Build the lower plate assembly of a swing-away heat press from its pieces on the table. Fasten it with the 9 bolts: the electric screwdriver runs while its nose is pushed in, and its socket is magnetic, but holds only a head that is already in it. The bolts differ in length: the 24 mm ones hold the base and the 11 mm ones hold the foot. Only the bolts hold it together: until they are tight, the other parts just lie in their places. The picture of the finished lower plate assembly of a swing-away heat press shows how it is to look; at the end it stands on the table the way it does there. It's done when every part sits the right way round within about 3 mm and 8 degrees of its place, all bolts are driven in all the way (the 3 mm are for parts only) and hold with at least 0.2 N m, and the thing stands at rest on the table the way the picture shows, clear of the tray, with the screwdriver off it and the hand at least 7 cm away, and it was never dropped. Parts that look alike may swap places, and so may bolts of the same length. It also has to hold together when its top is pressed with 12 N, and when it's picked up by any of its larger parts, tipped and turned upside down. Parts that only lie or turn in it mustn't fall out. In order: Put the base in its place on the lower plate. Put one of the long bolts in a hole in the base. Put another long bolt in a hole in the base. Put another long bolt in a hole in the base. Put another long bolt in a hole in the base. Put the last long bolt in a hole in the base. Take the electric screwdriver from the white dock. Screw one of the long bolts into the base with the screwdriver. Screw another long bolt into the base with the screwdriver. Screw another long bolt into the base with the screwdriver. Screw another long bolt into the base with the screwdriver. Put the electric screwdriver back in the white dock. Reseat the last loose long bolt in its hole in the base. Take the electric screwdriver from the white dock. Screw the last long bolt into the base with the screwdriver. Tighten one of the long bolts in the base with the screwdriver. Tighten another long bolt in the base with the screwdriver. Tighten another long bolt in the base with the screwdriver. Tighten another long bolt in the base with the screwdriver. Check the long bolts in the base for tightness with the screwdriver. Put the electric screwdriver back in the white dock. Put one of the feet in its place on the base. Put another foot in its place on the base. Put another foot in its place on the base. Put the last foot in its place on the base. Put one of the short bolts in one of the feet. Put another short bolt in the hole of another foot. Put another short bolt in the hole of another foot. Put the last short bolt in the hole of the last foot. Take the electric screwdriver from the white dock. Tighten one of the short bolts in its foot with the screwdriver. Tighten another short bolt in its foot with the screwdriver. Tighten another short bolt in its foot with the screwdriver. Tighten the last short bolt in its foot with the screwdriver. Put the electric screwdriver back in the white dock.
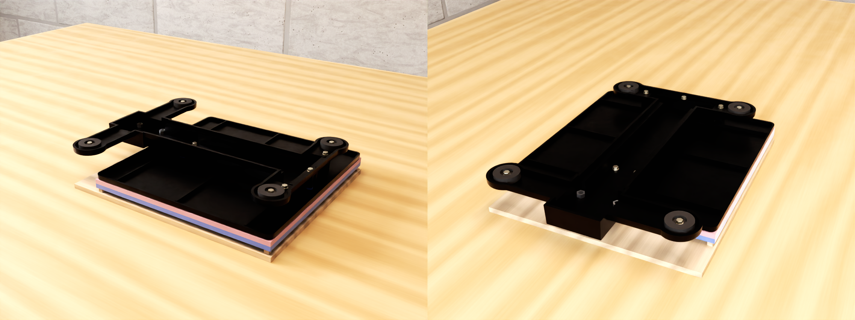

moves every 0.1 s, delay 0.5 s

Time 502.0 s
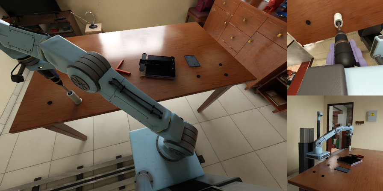C558 R385602339500600501599500514032e460558308

R500522500
R500515500
R500508500
R501505500
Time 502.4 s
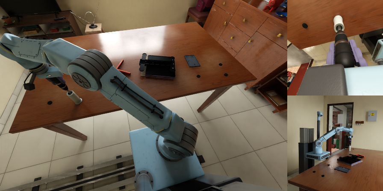C558 R385615339500600502599500514032e461557309

R501503500
R500502501
R500501501
hold
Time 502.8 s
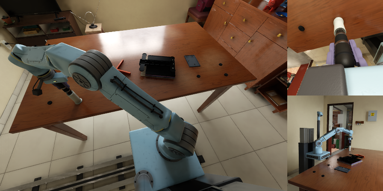C558 R385621339500600502599500514032e461559309

hold
hold
hold
R501501501500500500519
